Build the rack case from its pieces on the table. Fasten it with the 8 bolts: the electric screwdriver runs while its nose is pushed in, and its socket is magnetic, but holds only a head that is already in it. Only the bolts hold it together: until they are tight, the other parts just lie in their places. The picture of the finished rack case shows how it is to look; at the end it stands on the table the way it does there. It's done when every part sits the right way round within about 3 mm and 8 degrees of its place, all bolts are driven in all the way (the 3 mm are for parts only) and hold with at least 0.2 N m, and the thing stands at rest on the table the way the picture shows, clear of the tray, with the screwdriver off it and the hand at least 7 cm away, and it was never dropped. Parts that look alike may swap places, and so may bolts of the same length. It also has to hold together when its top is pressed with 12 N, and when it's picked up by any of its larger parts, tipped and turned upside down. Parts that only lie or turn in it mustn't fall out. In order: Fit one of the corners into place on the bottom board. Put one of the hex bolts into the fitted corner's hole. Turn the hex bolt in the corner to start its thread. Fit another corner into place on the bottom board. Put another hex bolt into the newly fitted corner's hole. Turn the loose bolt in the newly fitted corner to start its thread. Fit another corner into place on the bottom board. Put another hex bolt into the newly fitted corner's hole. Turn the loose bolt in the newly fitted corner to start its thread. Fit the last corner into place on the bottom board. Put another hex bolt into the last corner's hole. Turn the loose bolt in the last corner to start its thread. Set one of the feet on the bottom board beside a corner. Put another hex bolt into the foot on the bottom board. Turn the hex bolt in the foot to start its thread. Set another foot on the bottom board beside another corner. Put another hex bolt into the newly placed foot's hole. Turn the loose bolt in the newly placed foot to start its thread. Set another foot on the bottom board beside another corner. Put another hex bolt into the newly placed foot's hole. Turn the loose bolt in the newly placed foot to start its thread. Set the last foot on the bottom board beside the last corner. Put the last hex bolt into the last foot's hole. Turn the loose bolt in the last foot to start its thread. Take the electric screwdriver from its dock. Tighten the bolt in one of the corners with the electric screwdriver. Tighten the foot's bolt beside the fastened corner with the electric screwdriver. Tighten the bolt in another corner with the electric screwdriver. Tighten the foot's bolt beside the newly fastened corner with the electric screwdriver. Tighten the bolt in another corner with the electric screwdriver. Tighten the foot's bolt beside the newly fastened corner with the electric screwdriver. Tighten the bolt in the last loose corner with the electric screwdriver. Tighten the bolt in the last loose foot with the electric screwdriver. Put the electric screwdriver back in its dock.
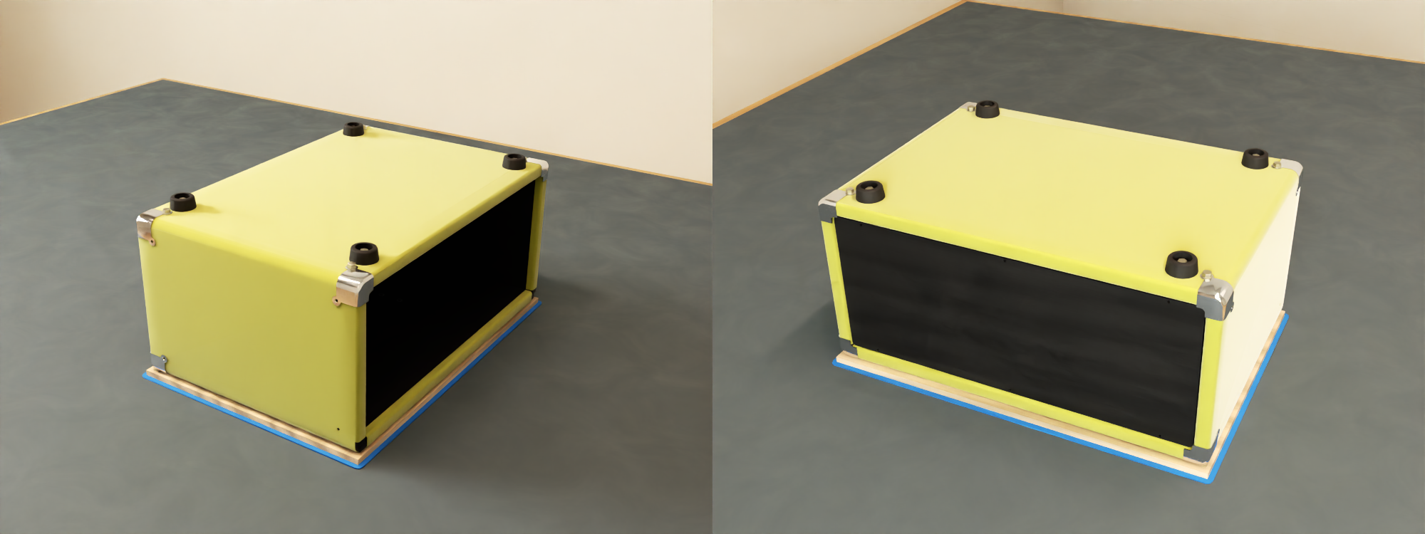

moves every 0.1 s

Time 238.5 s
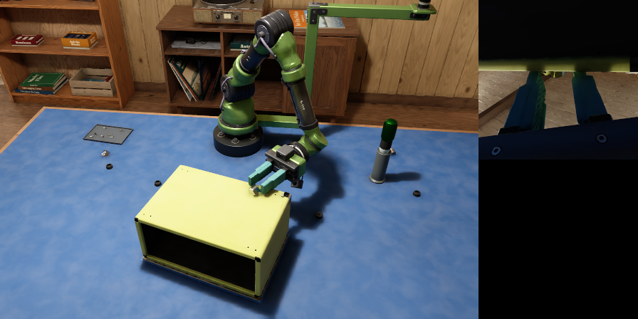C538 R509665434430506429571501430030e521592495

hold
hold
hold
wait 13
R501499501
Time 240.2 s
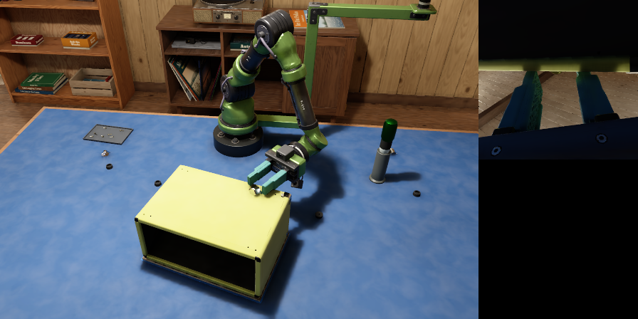C538 R509665434430506429571501430037e521592495

R502497502
R504494504500502497500
R506491506500504493497
R505488505499509486507
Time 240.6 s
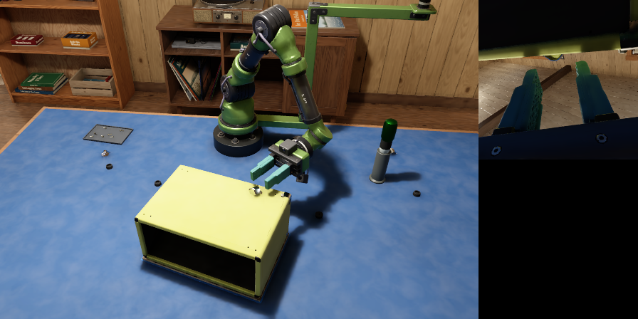C538 R511662436428511432568495427037e520590498

R503485502499515478500
R501485499498522473500
R500487497497526470500
R500490496497529470500
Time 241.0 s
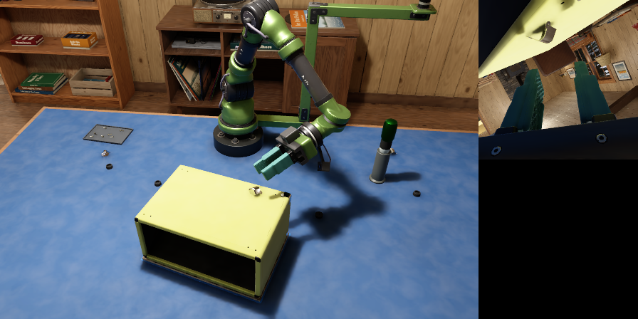C538 R511656436419541458532470410034e512586502

R500493496497532472500
R500497496497534476500e492508483
R500500497497536478500
R501502497498536481500
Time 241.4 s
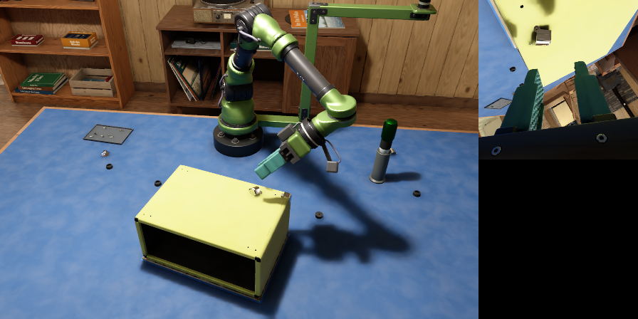C538 R511655434427569496470464412034e509589496

R502503497499535485500
R501504498500529490500
R500506499500520494500
R499506499500511496500
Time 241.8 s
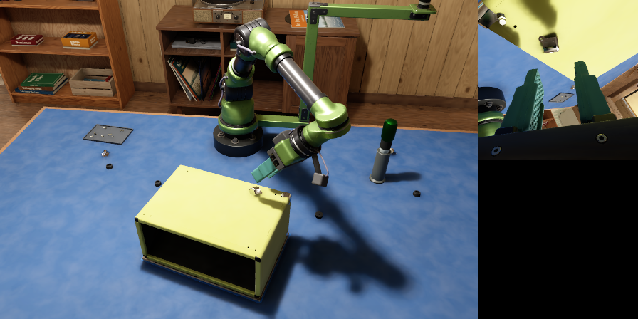C538 R512657434441578522435470430034e508595488

R498504500500505498500
R499502500
R500501500
hold
hold
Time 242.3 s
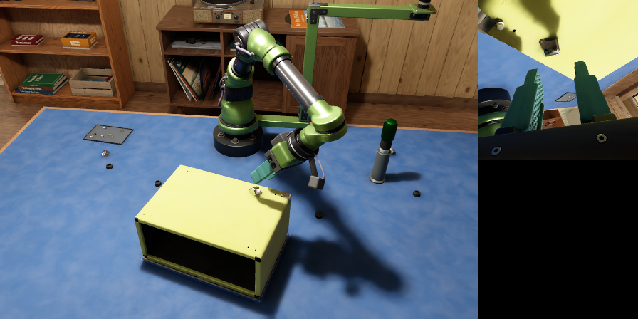C538 R511658434443579523433471432034e508595487

hold
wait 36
R499499500499499499500
R499498501497499496500
R499497501493498493490
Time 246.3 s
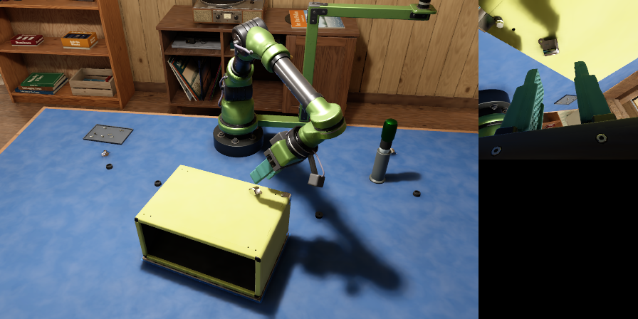C538 R511657434444581521433471432034e506594488

R499497501489496489500
R499497501486495486500e473477530
R499498501484494484500
R499499502484494483500
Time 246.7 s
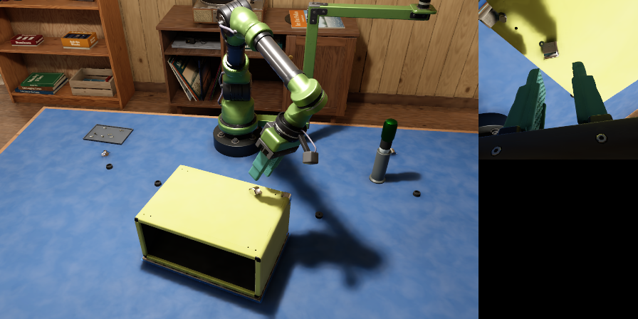C538 R510657434460592500432470433024e497585500

R499500502484494483500
R499500501484494484500
R500500501484494484500
R501500501484494484500
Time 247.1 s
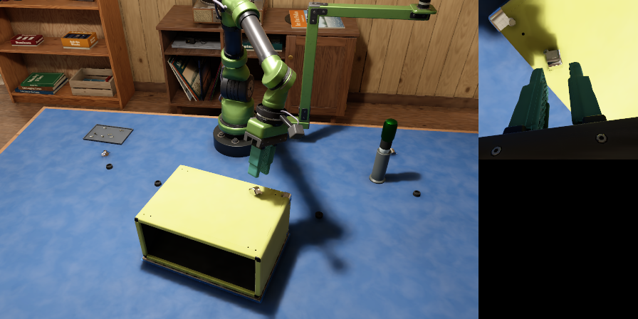C538 R510657435484595474431471433024e494577520

R500500501485495486500
R499501500488496488500
R499504498491497491500
R500506498494498494500
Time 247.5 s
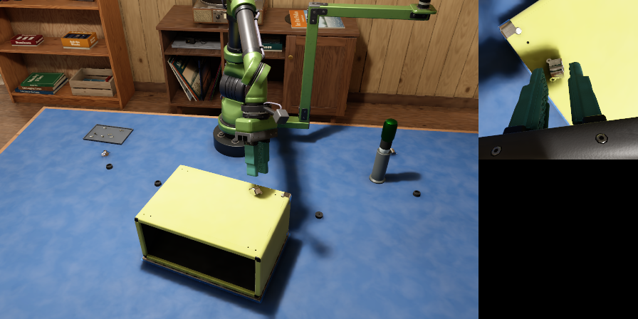C538 R510658435503590457430471435024e498575531

R501507499497499497500
R501505499
hold
R500500500499500500500
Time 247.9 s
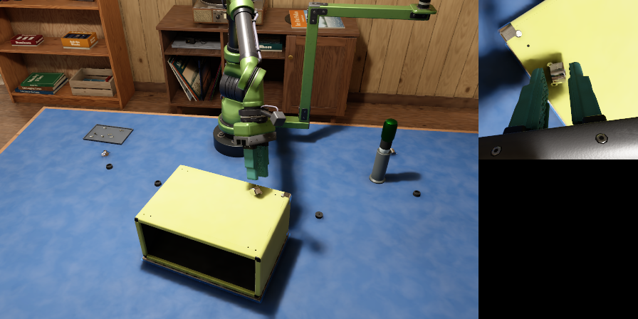C538 R510660435506589454430471435024e498576531

R500500500
R500500500500500500500
hold
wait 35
R500501500
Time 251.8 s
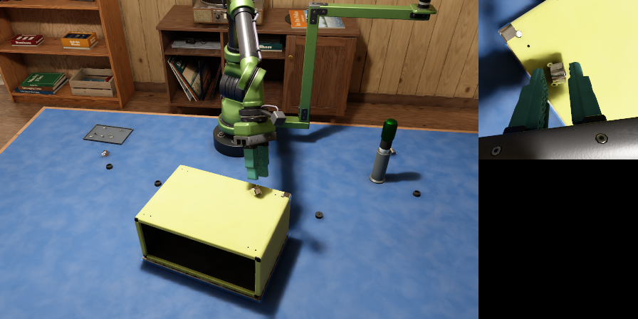C538 R510660435506588454430470435024e498575531

R500508497500498500500
R500516494500496500500
R500516495
R500511497500499500500
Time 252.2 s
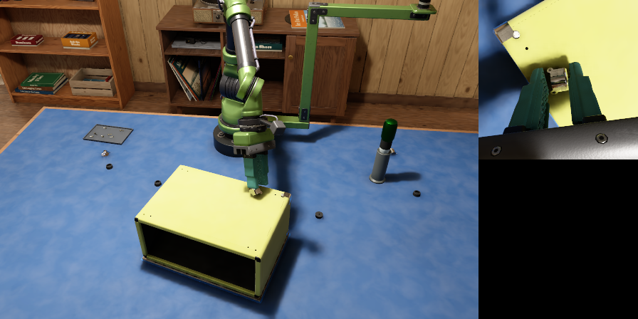C538 R510666433507588454433470432024e495576527

R500506498
R500503499
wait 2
R500500500500500500491
hold
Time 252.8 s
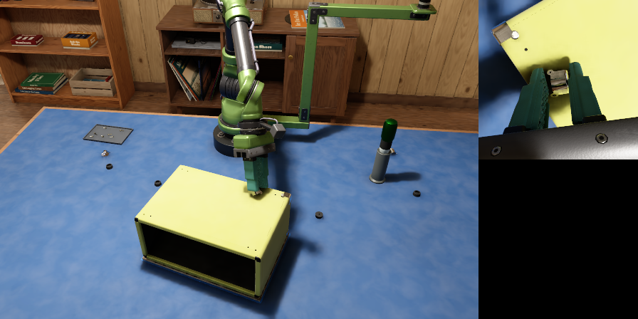C538 R510667433508588454433470432024e495576525

hold
hold
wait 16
R500499500
R499497500
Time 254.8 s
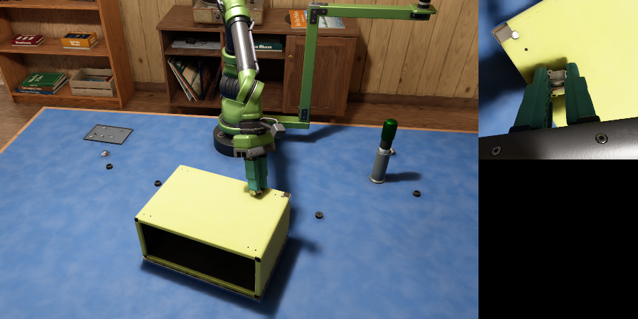C538 R510667433508588454433470432018e495576525

R498493500500498501500
R497489501500495502500
R495487503501491504500
R491488505501483508500
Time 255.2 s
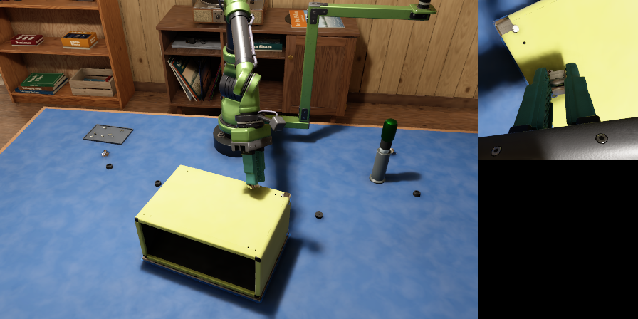C538 R508662434508589455442468425018e496576528

R486492507501477510500
R483495508501473511500
R482497509501470512500
R481499510501467512500
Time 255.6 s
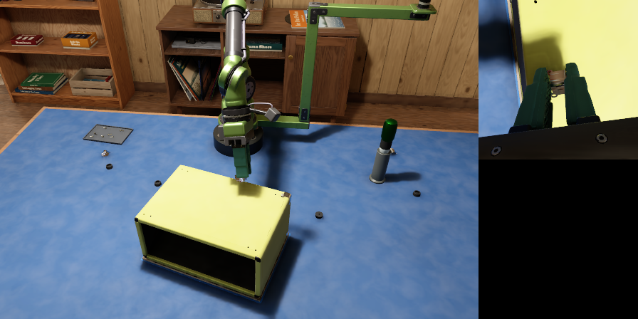C538 R502660437510591460477463410018e497576531

R480499510501466512500
R480499510500466511500
R480500511499466510500
R480500511499465510500
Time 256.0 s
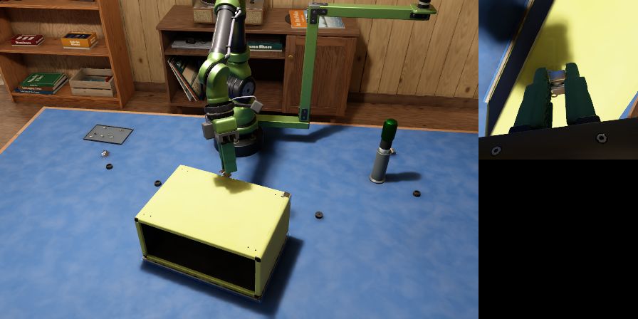C538 R492659442514593467536464414018e497575532

R481500510498464509500
R481500510498463508500
R480500511497463508500
R479500511496463507500
